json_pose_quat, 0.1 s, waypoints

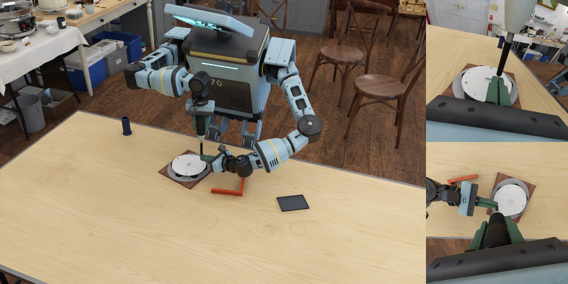R 419 17 238, 0 0 -100, 26 -97 0, 38. L 420 27 83, -25 -94 -24, -97 26 -1, 2. Base. Camera 1605 540 1090, -76 -30 -58, -37 93 0
{"right": {"position": [0.419, 0.017, 0.238], "rotation": [0.001, 0.992, 0.130, -0.001], "gripper": 0.038}, "left": {"position": [0.420, 0.027, 0.083], "rotation": [0.487, 0.478, -0.626, 0.378], "gripper": 0.002}, "base": [0.000, 0.000, 0.000]}

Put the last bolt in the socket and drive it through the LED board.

{"right": {"position": [0.419, 0.016, 0.237], "rotation": [0.001, 0.998, 0.062, -0.001], "gripper": 0.020}, "left": {"position": [0.420, 0.027, 0.084], "rotation": [0.486, 0.474, -0.627, 0.383], "gripper": 0.000}}
